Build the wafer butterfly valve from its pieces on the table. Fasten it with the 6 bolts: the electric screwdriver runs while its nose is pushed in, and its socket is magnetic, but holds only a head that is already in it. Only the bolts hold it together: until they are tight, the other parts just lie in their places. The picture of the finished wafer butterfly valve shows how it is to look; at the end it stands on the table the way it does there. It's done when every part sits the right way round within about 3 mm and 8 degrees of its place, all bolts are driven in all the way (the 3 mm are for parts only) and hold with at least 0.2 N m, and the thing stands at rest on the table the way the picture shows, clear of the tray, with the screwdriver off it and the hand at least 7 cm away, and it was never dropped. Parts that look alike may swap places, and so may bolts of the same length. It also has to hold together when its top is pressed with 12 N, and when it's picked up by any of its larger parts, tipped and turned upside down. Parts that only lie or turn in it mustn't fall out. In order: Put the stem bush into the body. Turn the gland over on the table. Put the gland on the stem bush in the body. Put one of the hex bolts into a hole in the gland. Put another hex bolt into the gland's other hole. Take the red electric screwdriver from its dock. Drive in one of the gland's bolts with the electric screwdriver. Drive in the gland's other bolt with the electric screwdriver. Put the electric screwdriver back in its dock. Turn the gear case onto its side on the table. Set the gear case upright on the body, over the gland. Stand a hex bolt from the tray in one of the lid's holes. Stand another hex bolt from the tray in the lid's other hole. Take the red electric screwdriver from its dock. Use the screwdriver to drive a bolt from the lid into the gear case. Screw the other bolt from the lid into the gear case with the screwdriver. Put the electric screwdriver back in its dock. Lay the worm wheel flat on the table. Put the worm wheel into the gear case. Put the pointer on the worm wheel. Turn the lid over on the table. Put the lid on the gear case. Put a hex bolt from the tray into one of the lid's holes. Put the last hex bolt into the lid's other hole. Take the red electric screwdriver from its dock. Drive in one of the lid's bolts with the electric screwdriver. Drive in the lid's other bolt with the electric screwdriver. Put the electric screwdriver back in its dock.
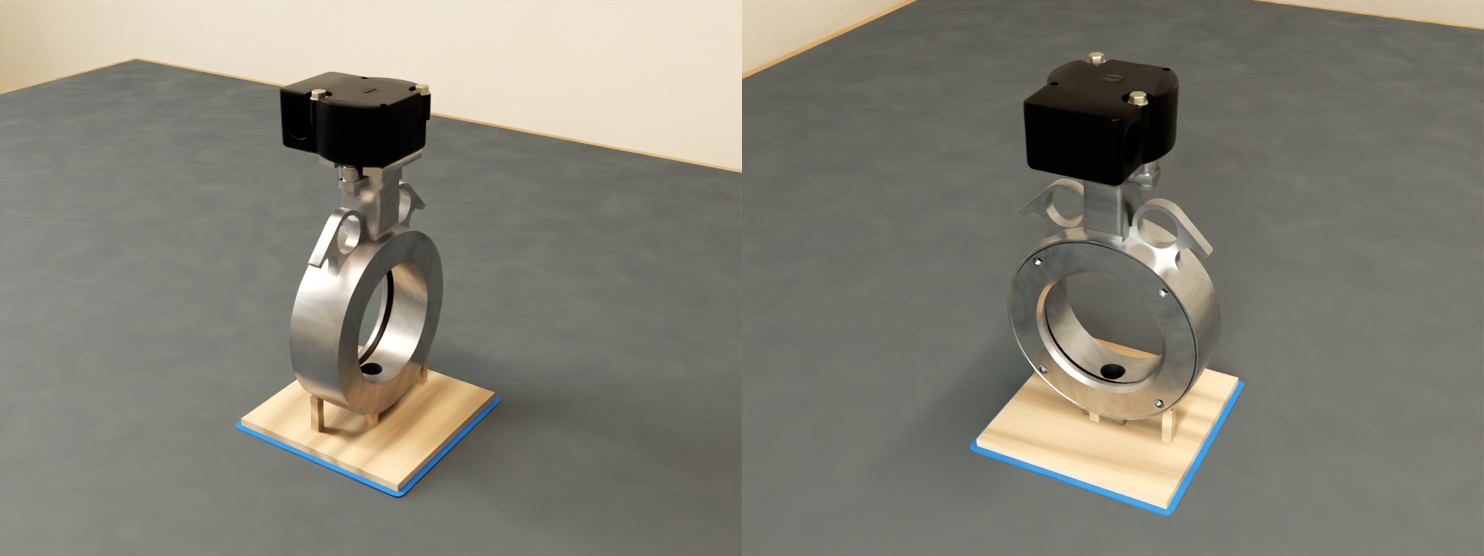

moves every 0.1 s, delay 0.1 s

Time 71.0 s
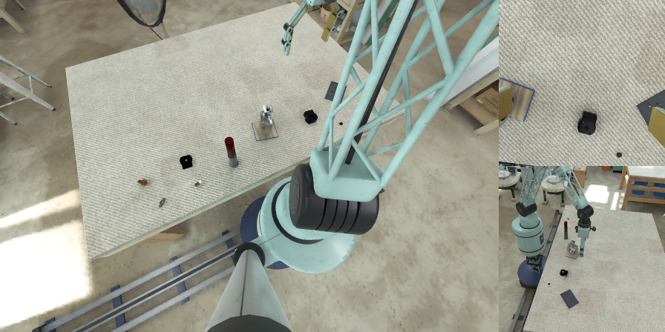C568 R554621435500600500590500544176e546454352 E474568

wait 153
B500495504
B500487510
B500478516
B500471522
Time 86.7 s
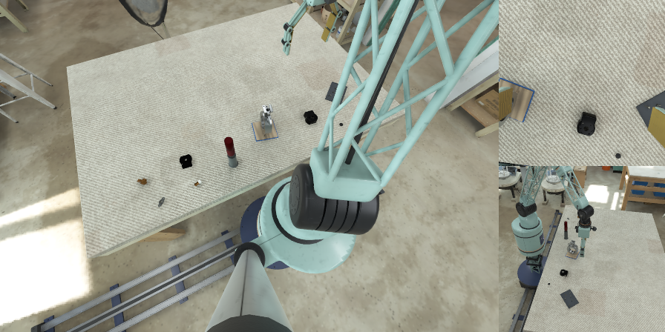C568 R554621435500600500590500544176e546453352 E474568

B499463528
B498456533
B496449538
B494444542
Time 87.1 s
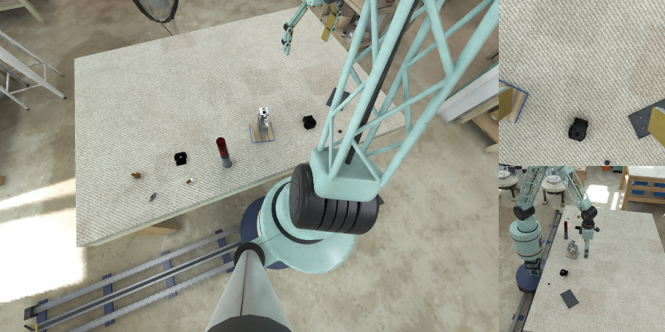C568 R554621436501600500590499544176e546453352 E474568

B493440545
B490436547
B487434549
B484433550
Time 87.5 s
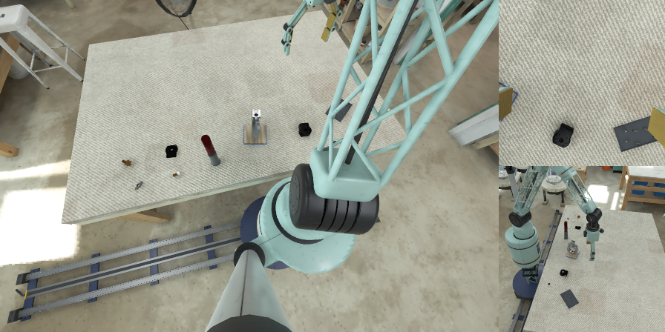C568 R554621435501600500590499544176e546454352 E474568

B482434551
B480436550
B478439548
B477443545
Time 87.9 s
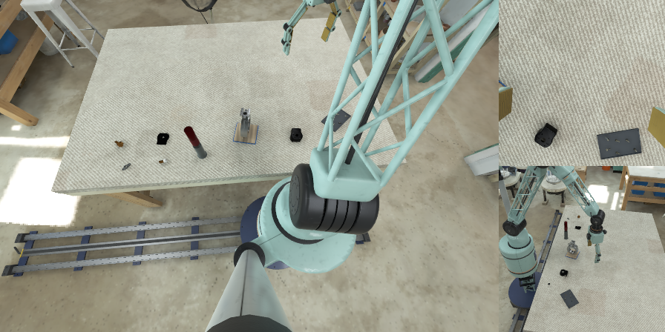C568 R554621435501600500590499544176e546454352 E474568

B477448542
B478454538
B479460534
B481467529
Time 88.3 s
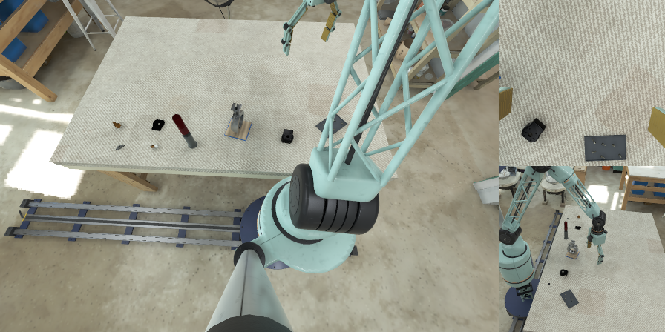C568 R554621435501600500590500544176e546454352 E474568

B484474523
B488481517
B492488511
hold
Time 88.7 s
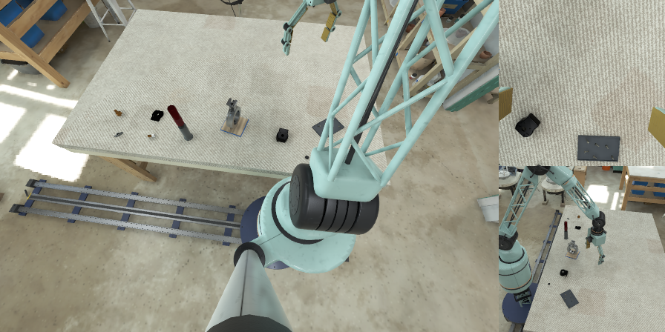C568 R554621436500600500590500544176e546454352 E474568

hold
hold
hold
hold
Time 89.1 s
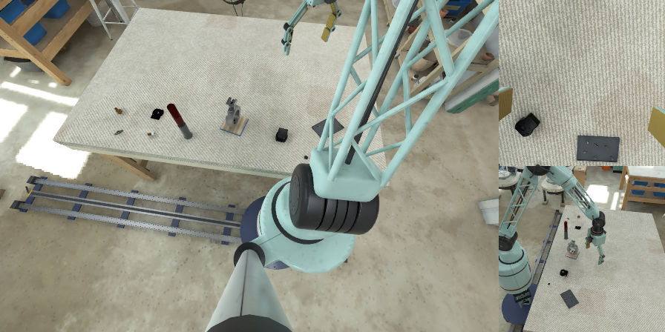C568 R554621435500600500590500544176e546454352 E474568

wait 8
E507497
E529486
E561471
E592457
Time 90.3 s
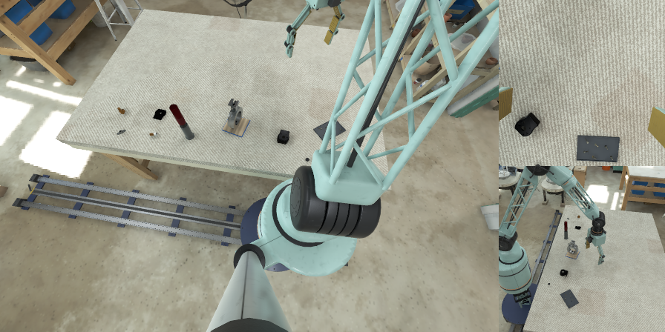C567 R561621433500600500591500541176e550454350 E476567

E611448
E610448
E591458
E557474
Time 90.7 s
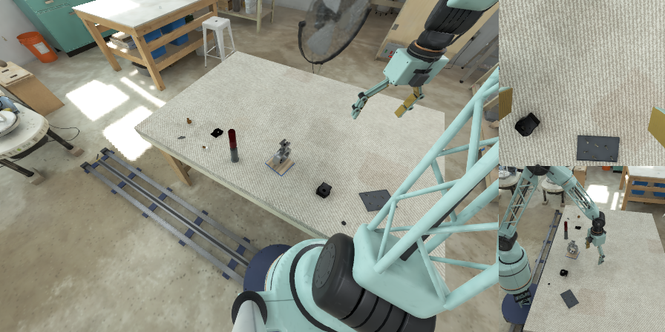C556 R637624385500600500600500499176e593457314 E501555

hold
hold
hold
hold
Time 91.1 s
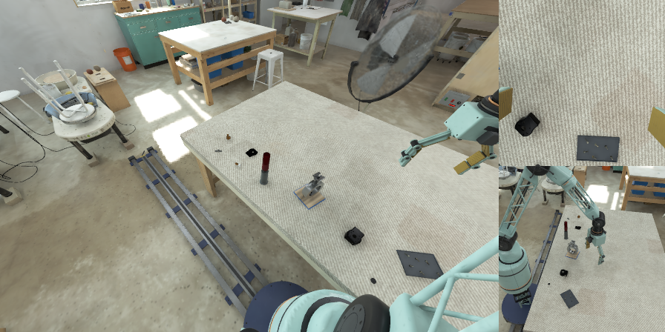C550 R664626354500600500598500480176e607458293 E512550

hold
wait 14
R496497503
R489493508
R478493516500499500500
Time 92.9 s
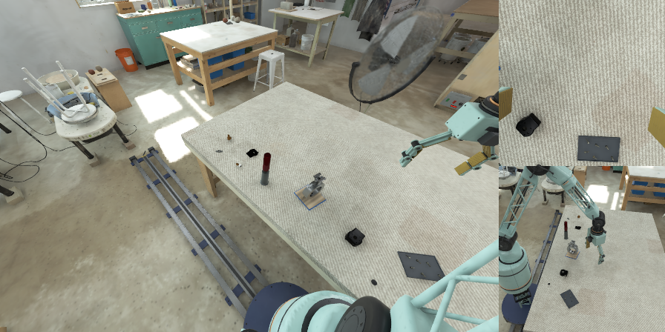C550 R663625354500600500598500479176e606458292 E512550

R469498524500498500495
R462501528500497500500
R458501529501495500490
R456502529502493501500
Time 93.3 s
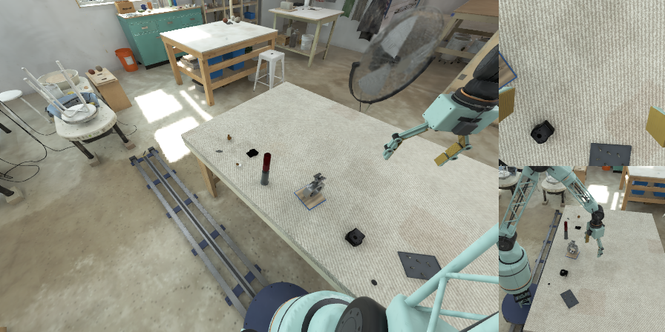C550 R649624364501600500598499483165e599457296 E512550

R456503528501492502493
R455502527501491502500
R454501526502490502493
R453500523502490502500
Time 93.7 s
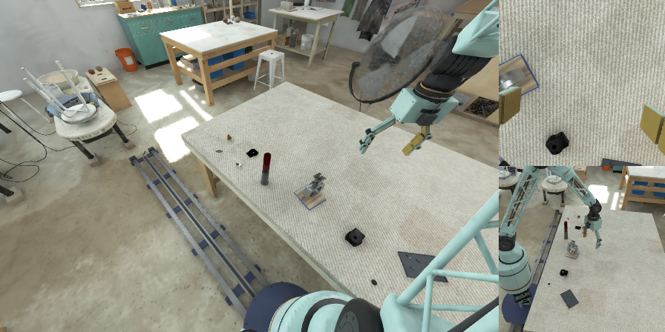C550 R629625377501600500600499495155e590457303 E512550

R452501521502490502494
R451500518502490502500
R451500516502490502494
R451500516501490503500
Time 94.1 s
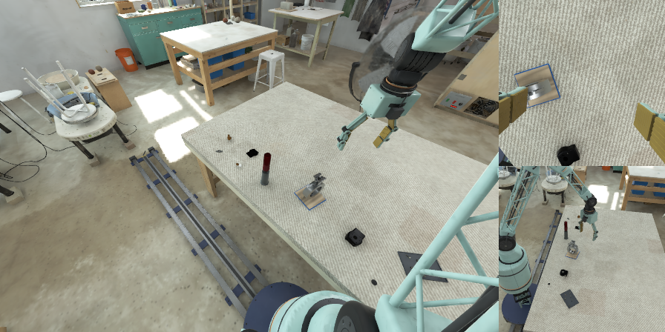C550 R608625386501600502599499510141e580457307 E512550

R451500515501490503493
R451502514501490503500
R451503512502490502494
R450505512502490502500
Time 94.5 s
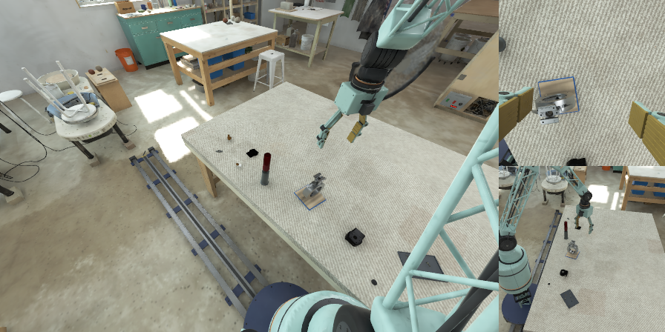C550 R587626392500600502597500525128e570457310 E512550

R447505511501490503493
R447506509501490503500
R449507505501490503493
R449507502501490502500
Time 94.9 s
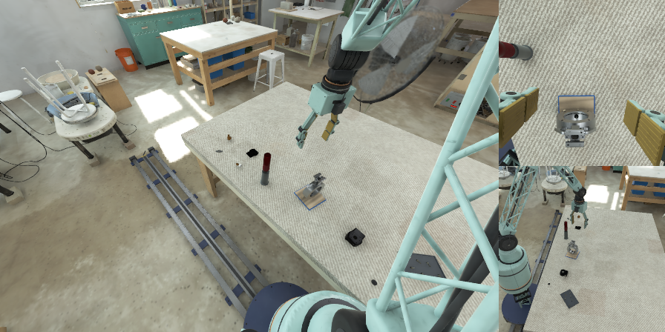C550 R564628396499600503592500539115e559458313 E512550

R449507502501490502494
R448508501501490503500
R449509500501491503493
R449510502501491503500
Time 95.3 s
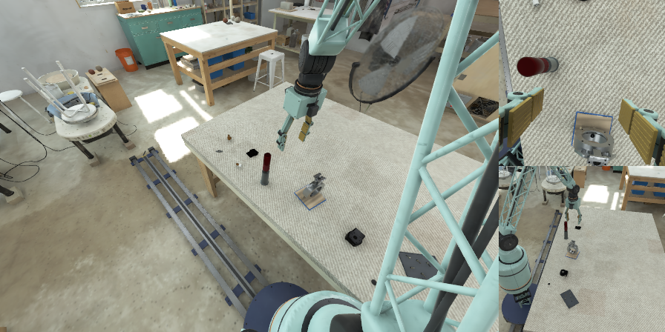C550 R542631397498600504585500552103e548459315 E512550

R449510505501490502493
R451510512501490502500
R452509517500490503494
R454509522500490503500
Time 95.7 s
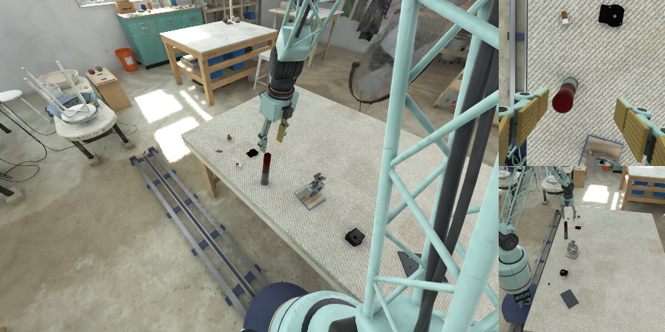C550 R522635399498600504578499563094e537462320 E512550

R456510525501490503494
R459509526502491502500
R463508526502491502495
R468509522501492502500
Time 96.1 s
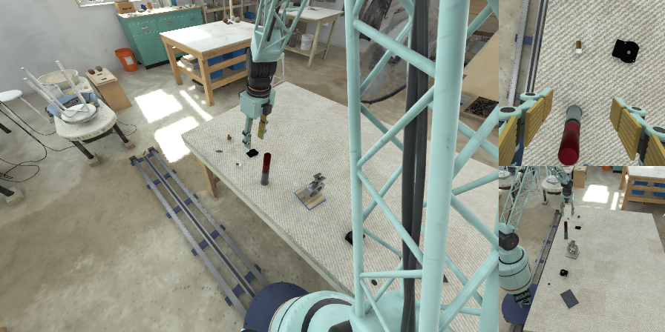C550 R501639411496600504567500575079e526469328 E512550

R473515519501493502495
R478523515502493502500
R483531510502493502495
R490540507502493502500
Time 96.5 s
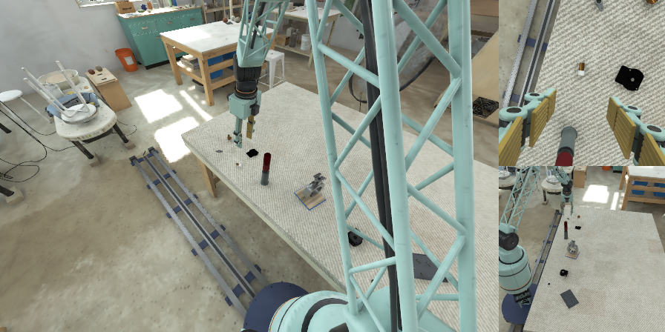C550 R490647418495600503558500582070e519477336 E512550

R497547504502494502496
R500551502502495502500
R500551500502496502500
R501545500501497501500
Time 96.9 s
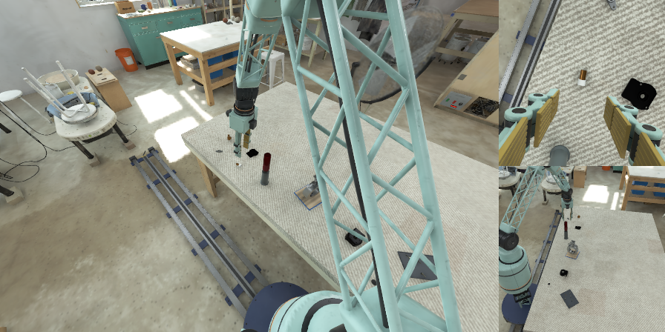C550 R487668420493600503550501586067e515488347 E512550

R503537501
R502526501
R501517501
R501509500
